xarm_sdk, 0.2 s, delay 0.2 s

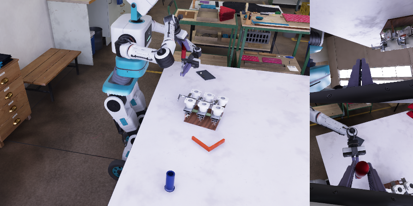R 388 11 355, 36 50 -78, 82 -57 1, 34. L 384 10 162, -30 -92 -27, 95 -31 0, 4. Base. Camera 501 -1699 1041, -15 82 -55, 98 19 2
right.set_servo_cartesian([388.1, 11.5, 354.6, 179.4, -38.3, 55.5])
right.set_gripper_position(227)
left.set_servo_cartesian([384.4, 9.7, 162.2, -179.2, 74.5, 72.8])
left.set_gripper_position(24)
base.move(0.0, 0.0, 0.0)

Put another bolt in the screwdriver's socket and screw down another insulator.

right.set_servo_cartesian([387.8, 11.3, 355.5, 179.4, -38.4, 55.5])
right.set_gripper_position(1)
left.set_servo_cartesian([385.4, 9.4, 168.8, -181.1, 74.5, 71.1])
left.set_gripper_position(0)
